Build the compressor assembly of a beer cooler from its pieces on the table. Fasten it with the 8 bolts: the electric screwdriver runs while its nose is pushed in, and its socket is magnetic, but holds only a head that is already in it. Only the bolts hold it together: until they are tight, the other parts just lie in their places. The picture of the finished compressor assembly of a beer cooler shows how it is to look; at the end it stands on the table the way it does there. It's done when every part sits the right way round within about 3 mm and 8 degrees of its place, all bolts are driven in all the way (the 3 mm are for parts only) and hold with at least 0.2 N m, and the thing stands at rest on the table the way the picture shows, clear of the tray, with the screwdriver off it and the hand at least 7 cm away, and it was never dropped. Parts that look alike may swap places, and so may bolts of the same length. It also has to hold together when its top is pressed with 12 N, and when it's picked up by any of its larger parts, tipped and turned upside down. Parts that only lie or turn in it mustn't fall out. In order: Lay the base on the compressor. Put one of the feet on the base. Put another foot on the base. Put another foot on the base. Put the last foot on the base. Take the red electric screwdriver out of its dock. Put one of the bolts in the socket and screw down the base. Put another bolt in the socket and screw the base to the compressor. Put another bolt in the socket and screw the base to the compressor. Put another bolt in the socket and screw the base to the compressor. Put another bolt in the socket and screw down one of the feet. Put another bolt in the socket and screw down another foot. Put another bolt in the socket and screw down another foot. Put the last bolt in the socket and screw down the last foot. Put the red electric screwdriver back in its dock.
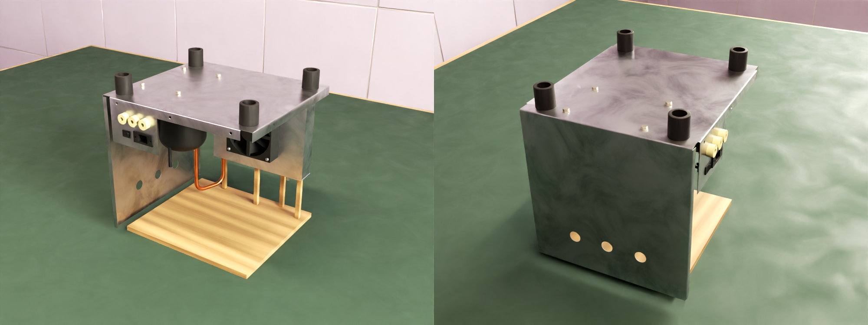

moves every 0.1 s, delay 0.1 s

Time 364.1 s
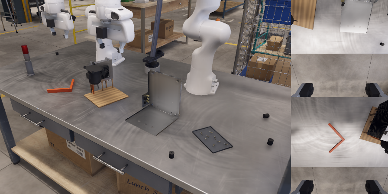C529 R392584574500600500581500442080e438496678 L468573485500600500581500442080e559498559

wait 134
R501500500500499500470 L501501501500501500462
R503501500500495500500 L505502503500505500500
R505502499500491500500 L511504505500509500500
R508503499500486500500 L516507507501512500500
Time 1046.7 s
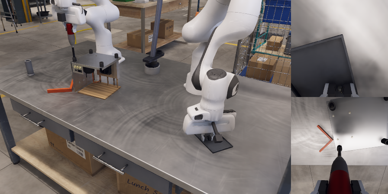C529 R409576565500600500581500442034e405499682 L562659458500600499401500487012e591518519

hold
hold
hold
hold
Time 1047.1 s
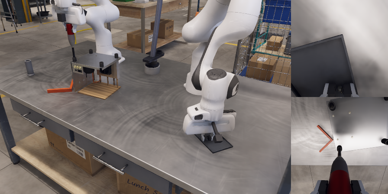C529 R409576565500600500581500442034e405499682 L562659458500600499401500487012e591518519

hold
hold
R500503501
R500504501
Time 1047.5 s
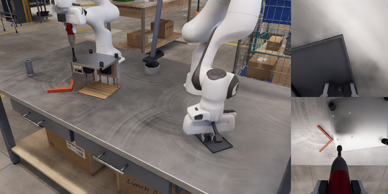C529 R409576565500600500581500442034e405499682 L562659458500600499401500487012e591518519

hold
hold
hold
hold
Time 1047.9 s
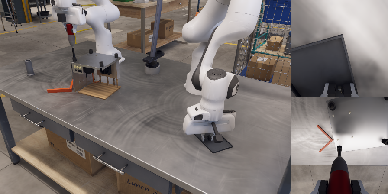C529 R409576565500600500581500442034e405499682 L562659458500600499401500487012e591518519

hold
hold
hold
R500503500
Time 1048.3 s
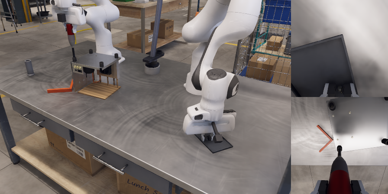C529 R409576565500600500581500442034e405499682 L562659458500600499401500487012e591518519

hold
hold
hold
hold
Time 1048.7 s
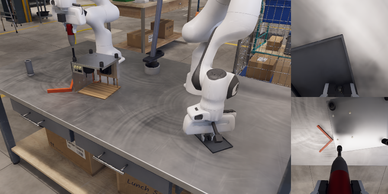C529 R409576565500600500581500442034e405499682 L562659458500600499401500487012e591518519

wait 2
R500502501
R500500501
R500499501
R500499500
hold
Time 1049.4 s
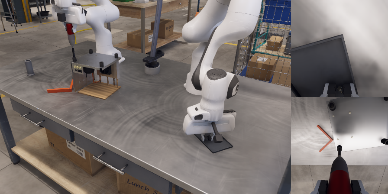C529 R409575565500600500581500442034e405499683 L562659458500600499401500487012e591518519

hold
hold
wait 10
L500501500
hold
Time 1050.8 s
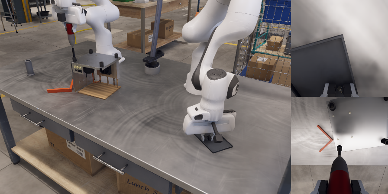C529 R409575565500600500581500442034e405499682 L562659458500600499401500487012e591518519

hold
hold
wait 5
L500499500
hold
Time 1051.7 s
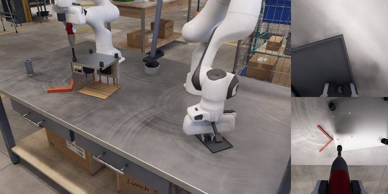C529 R409575565500600500581500442034e405499682 L562659458500600499401500487012e591518519

hold
hold
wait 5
L500500500500500500488
hold
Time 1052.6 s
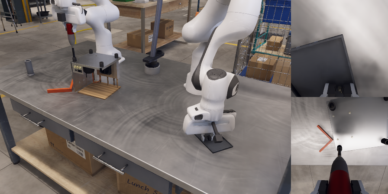C529 R409575565500600500581500442034e405499682 L562659458500600499401500487012e591518519

hold
hold
hold
hold
hold
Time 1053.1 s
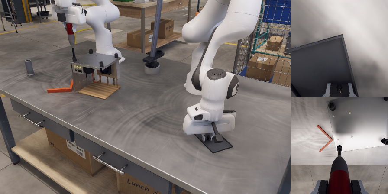C529 R409575565500600500581500442034e405499682 L562659458500600499401500487006e591518519

L502499497
L504499492
L505499490
L504500492
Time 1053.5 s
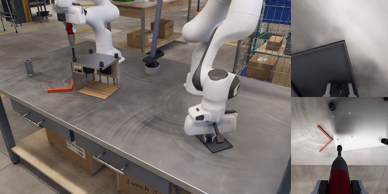C529 R409575565500600500581500442034e405499682 L563659456500600499401500487006e592518519

L503500495
L501501498
hold
L500501500500500500515
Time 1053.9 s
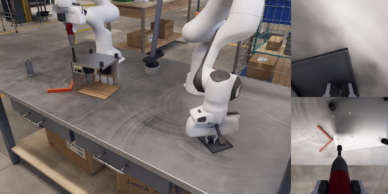C529 R409575565500600500581500442034e405499682 L564659454500600499401500487006e593519518

L500500500500500500505
hold
L500500500
hold
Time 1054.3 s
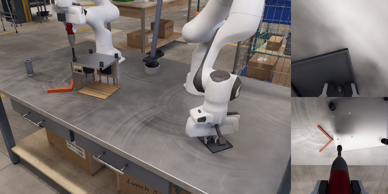C529 R409575565500600500581500442034e405499682 L564659454500600499401500487011e593519518

hold
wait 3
L500500502
L499499504
L499499506
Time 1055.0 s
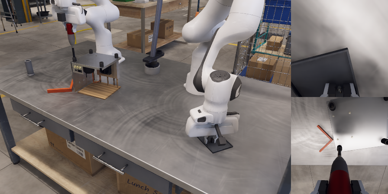C529 R409575565500600500581500442034e405499682 L564659455500600499401500487011e593519518

L499499507
L499500506
L499501504
hold
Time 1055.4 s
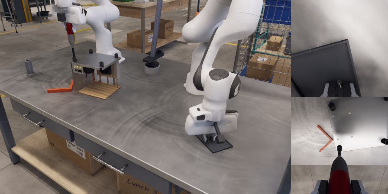C529 R409575565500600500581500442034e405499682 L564659457500600499401500487011e592518519

L500501501
L500501500
hold
L500501500
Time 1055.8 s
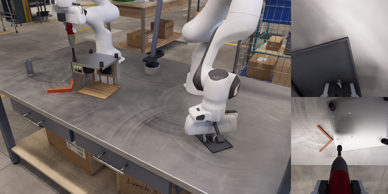C529 R409575565500600500581500442034e405499682 L564659458500600499401500487011e592518519

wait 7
L500500501
hold
L500500500
hold
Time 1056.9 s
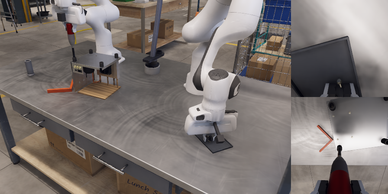C529 R409575565500600500581500442034e405499682 L564659458500600499401500487011e592518519

hold
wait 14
L500499500
hold
hold
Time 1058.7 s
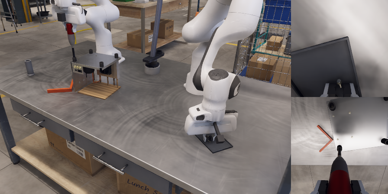C529 R409575565500600500581500442034e405499682 L564659458500600499401500487011e592518519

hold
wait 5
L500500500500500500489
hold
hold
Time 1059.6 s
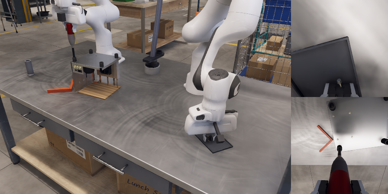C529 R409575565500600500581500442034e405499682 L564659458500600499401500487011e592518519

hold
hold
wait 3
L500496500
L500490500
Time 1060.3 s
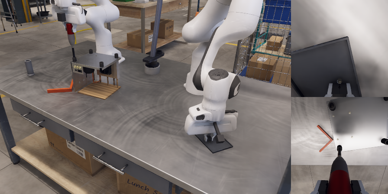C529 R409575565500600500581500442034e405499682 L564659458500600499401500487001e592518519

L500485500
L500486500
L499490500
hold
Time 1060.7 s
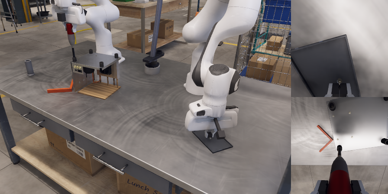C529 R409575565500600500581500442034e405499682 L563654458500600499401500487001e592514523

hold
hold
L500500500
hold
